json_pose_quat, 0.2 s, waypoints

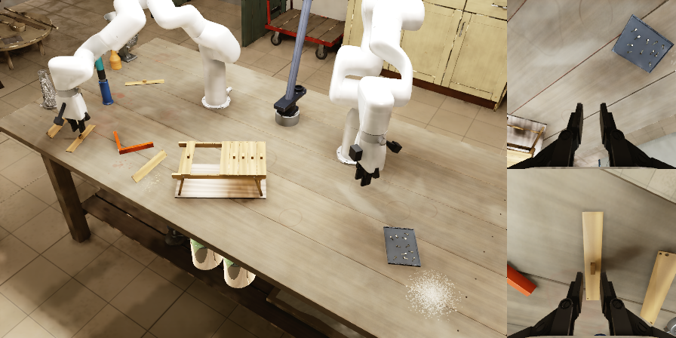R 576 -607 64, 0 0 -100, 33 -94 0, 24. L 369 479 200, 0 0 -100, 57 82 0, 24. Camera 1419 793 1126, -63 -42 -65, -56 83 0
{"right": {"position": [0.576, -0.607, 0.064], "rotation": [0.002, -0.986, -0.169, 0.000], "gripper": 0.024}, "left": {"position": [0.369, 0.479, 0.200], "rotation": [0.002, -0.297, -0.955, 0.001], "gripper": 0.024}}

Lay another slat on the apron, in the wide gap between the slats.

{"right": {"position": [0.577, -0.608, 0.057], "rotation": [0.002, -0.985, -0.172, -0.001]}, "left": {"position": [0.369, 0.480, 0.200]}}
